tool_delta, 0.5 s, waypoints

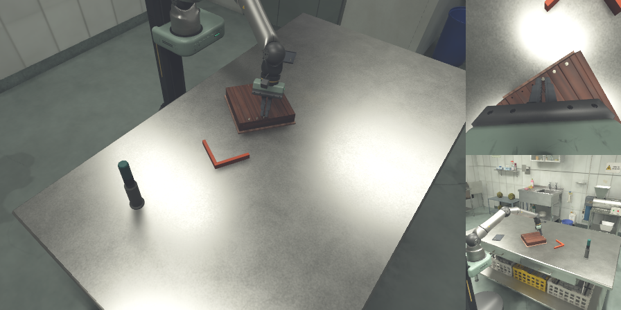R 124 865 978, -9 96 -28, -97 -2 24, 6. Base. Camera 933, 0 75 66, 100 0 0

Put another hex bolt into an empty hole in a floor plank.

R499500502500500500515
